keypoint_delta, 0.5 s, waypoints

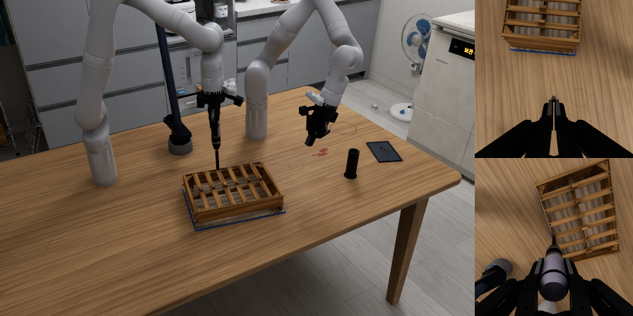R -83 710 1279, 1 100 1, -3 1 -100, 31. L 251 789 1326, -34 93 -13, -37 -1 93, 2. Camera 955, -1 55 84, 100 1 0

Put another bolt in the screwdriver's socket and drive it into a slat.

R500506500497500491498500511 L496507498501501495498501503
